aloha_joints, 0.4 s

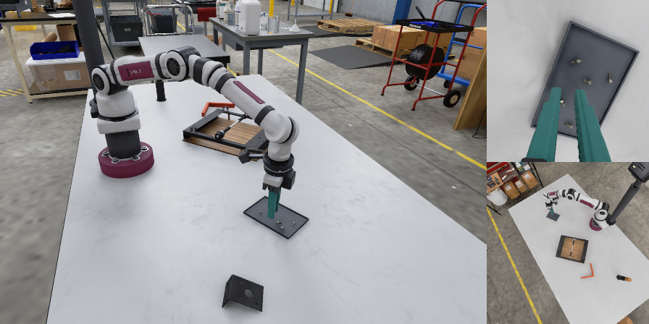R joints 53 68 48 -17 80 -34, 343 -414 39, 3 11 -99, 69 72 10, 15. Camera 53 -998 575, 29 81 -52, 94 -33 1
[0.921, 1.179, 0.844, -0.301, 1.403, -0.597, 0.19]

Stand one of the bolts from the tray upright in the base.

[0.898, 1.168, 0.854, -0.344, 1.348, -0.806, 0.19]
